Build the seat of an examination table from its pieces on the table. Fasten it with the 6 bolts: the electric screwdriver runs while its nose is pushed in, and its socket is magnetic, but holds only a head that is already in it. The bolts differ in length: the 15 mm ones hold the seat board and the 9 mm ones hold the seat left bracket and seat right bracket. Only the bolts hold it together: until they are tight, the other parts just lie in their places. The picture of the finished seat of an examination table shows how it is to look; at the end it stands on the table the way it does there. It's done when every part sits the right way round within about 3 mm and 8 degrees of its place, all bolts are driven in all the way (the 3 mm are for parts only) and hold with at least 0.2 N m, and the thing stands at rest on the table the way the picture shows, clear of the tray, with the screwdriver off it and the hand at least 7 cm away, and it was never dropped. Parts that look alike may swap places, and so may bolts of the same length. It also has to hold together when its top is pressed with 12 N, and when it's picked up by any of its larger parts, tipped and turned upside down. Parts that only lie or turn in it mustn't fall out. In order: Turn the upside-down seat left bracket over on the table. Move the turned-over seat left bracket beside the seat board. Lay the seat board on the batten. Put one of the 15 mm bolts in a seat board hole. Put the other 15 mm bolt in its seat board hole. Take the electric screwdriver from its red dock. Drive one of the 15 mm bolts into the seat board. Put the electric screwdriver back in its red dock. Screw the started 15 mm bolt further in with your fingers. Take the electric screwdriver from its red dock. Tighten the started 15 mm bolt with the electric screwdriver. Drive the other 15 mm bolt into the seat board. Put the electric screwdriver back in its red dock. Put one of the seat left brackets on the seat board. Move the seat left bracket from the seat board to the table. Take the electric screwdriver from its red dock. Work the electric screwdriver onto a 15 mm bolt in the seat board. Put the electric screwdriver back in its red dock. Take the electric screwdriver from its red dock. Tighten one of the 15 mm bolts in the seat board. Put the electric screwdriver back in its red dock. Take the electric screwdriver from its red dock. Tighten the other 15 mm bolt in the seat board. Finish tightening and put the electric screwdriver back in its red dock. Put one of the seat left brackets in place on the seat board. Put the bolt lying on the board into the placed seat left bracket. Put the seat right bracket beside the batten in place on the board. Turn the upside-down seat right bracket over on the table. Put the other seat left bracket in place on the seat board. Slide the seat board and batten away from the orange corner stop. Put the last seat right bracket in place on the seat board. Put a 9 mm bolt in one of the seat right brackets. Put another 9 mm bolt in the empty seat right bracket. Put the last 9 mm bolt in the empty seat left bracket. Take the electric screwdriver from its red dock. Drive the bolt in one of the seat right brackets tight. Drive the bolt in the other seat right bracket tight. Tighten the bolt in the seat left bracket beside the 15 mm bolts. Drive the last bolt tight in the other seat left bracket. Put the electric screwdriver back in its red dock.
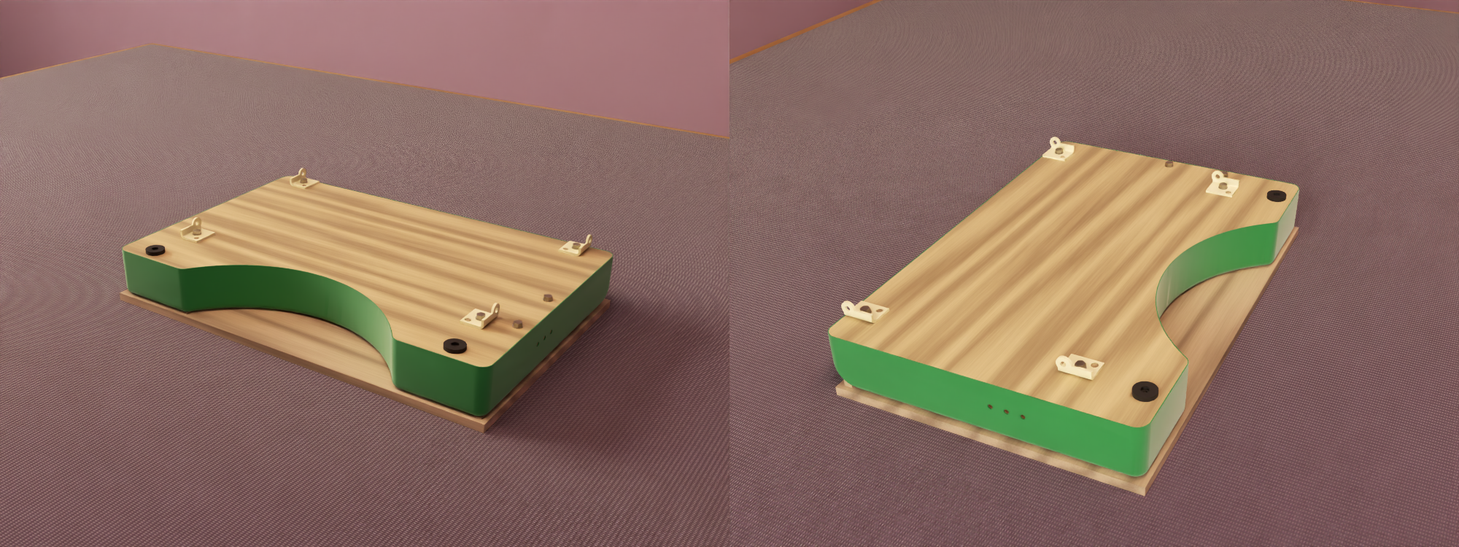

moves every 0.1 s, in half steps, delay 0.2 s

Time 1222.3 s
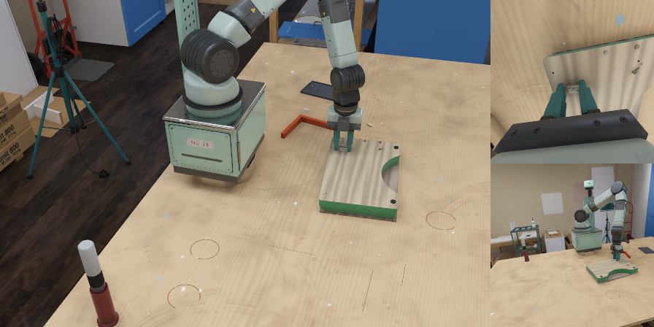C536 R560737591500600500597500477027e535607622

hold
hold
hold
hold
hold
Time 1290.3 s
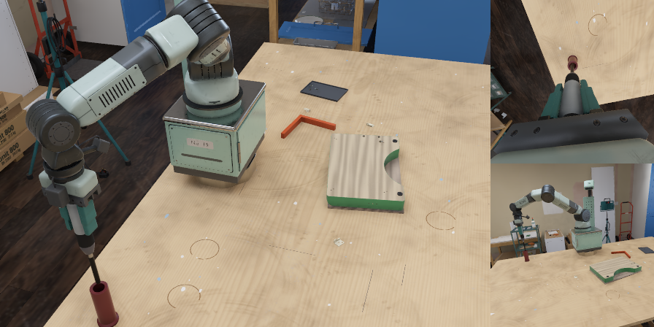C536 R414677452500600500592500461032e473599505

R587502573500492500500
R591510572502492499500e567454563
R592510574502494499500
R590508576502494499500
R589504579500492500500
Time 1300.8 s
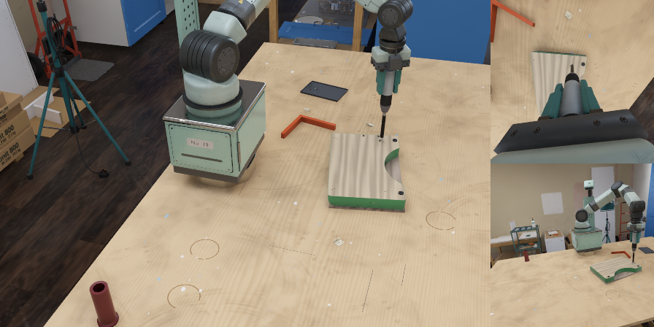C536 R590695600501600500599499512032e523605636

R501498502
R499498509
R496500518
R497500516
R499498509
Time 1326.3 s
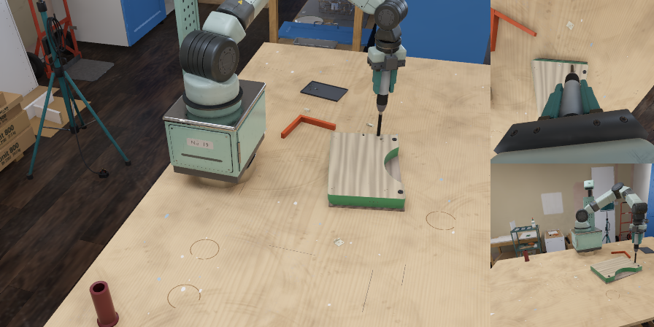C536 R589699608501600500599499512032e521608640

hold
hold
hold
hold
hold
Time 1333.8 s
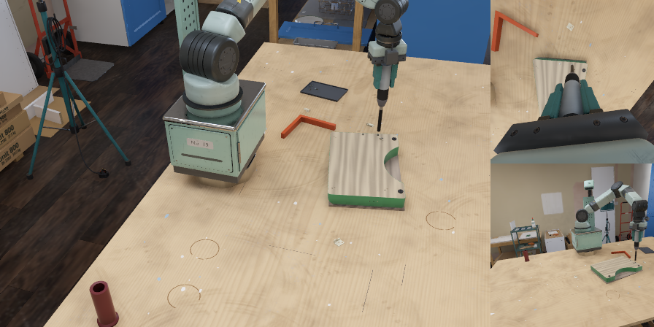C536 R589695608501600500599499512032e519605639

hold
hold
hold
hold
hold
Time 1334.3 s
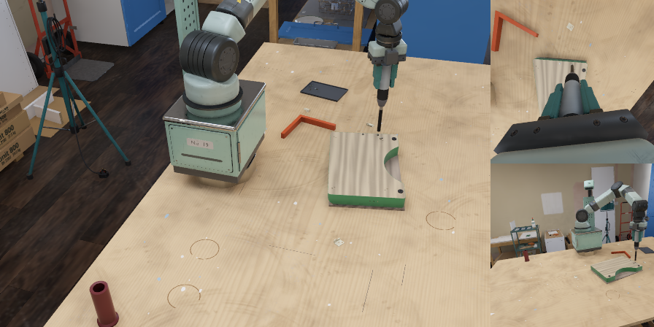C536 R589695608501600500599499512032e519605639

hold
hold
hold
hold
hold
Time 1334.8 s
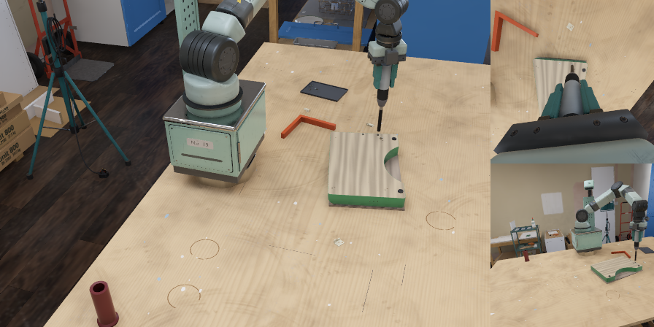C536 R589695608501600500599499512032e519605639

hold
hold
hold
hold
hold
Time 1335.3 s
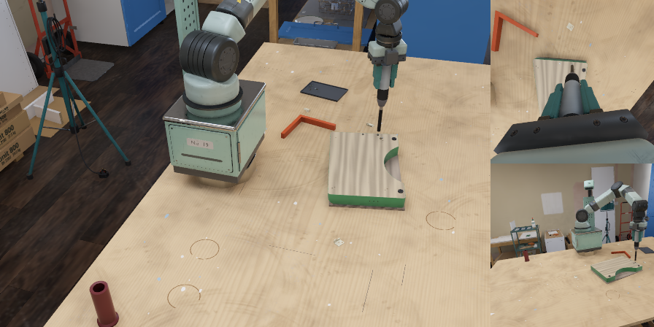C536 R589695608501600500599499512032e519605639

hold
hold
hold
hold
hold
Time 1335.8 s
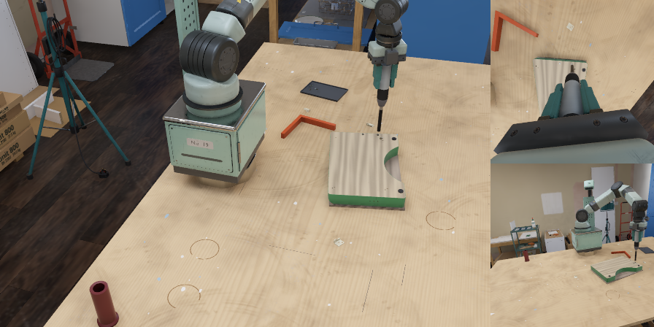C536 R589695608501600500599499512032e519605639

hold
hold
hold
hold
hold
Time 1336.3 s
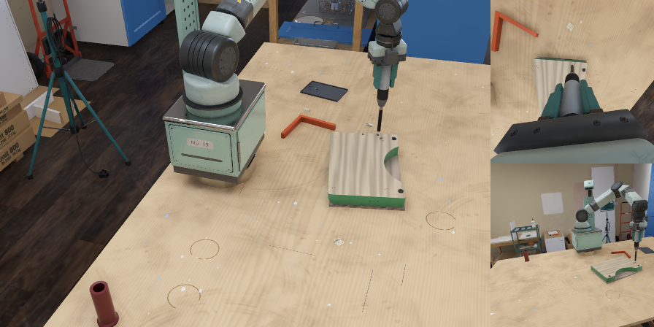C536 R589695608501600500599499512032e519605639

hold
hold
hold
hold
hold
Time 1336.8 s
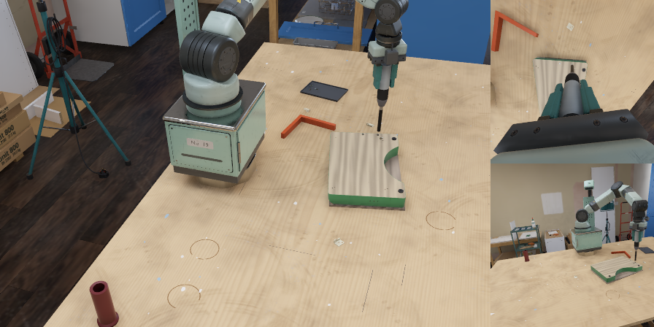C536 R589695608501600500599499512032e519605639

hold
hold
hold
hold
hold
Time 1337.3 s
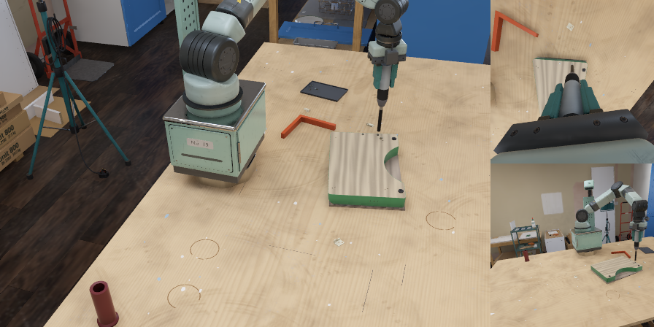C536 R589695608501600500599499512032e519605639

hold
hold
hold
hold
hold
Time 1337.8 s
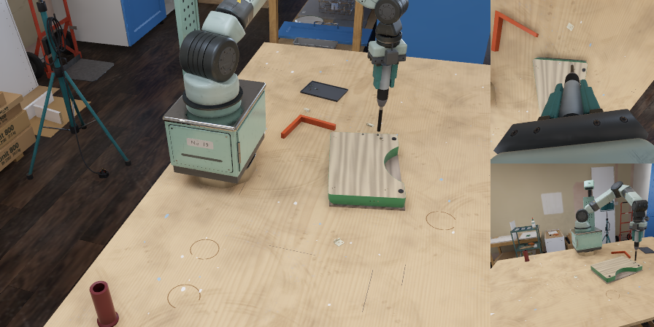C536 R589695608501600500599499512032e519605639

hold
hold
hold
hold
hold
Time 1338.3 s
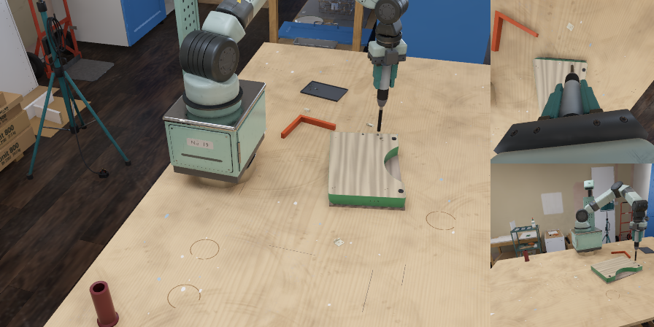C536 R589695608501600500599499512032e519605639

hold
hold
hold
hold
hold
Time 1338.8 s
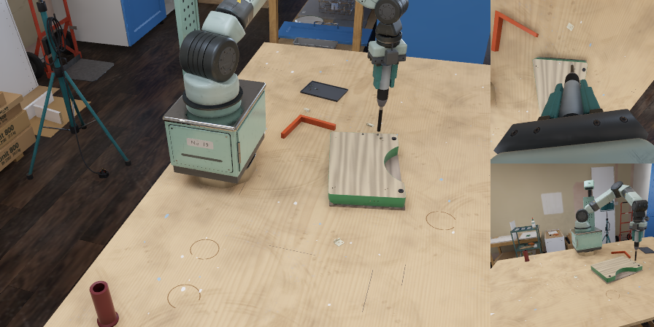C536 R589695608501600500599499512032e519605639

hold
hold
hold
hold
hold
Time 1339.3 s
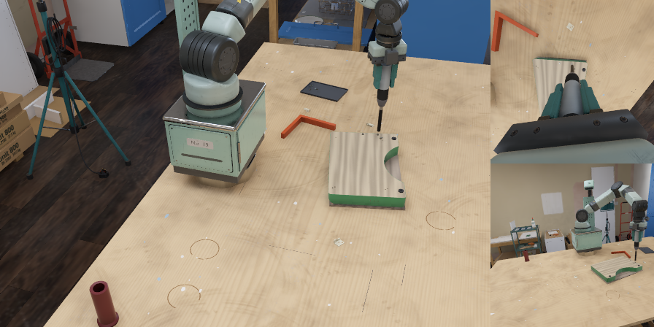C536 R589695608501600500599499512032e519605639

hold
hold
hold
hold
hold
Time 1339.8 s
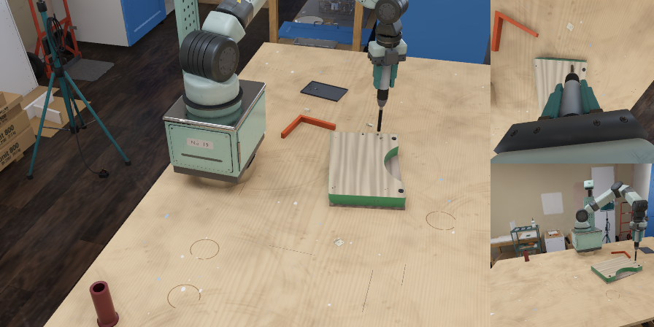C536 R589695608501600500599499512032e519605639

hold
hold
hold
hold
hold
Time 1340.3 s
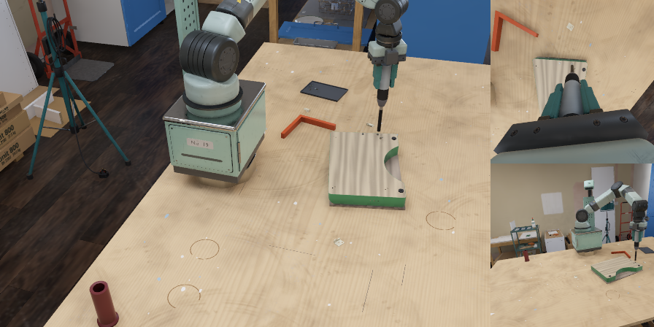C536 R589695608501600500599499512032e519605639

hold
hold
hold
hold
hold
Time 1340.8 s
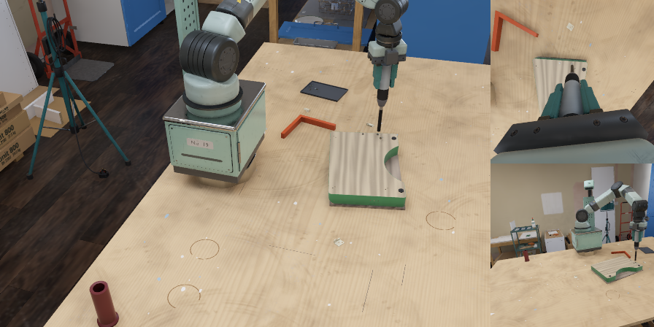C536 R589695608501600500599499512032e519605639

hold
hold
hold
hold
hold
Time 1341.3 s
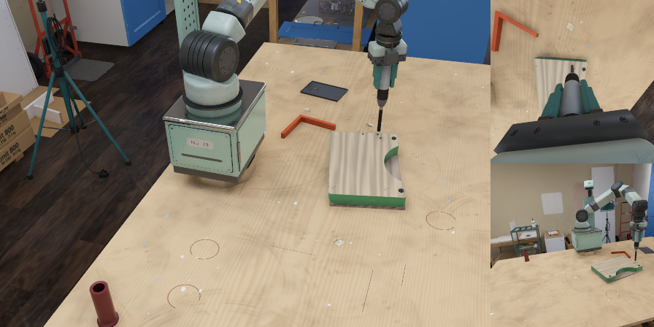C536 R589695608501600500599499512032e519605639

hold
hold
hold
hold
hold
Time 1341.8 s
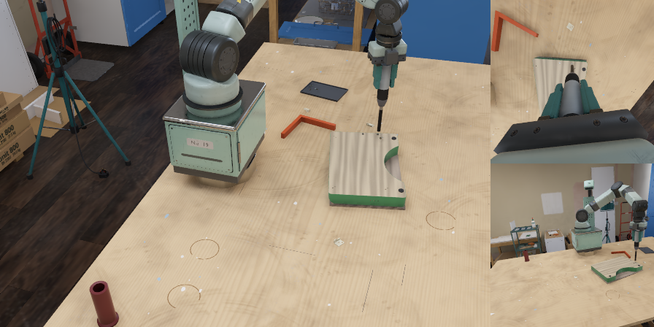C536 R589695608501600500599499512032e519605639

hold
hold
hold
hold
hold
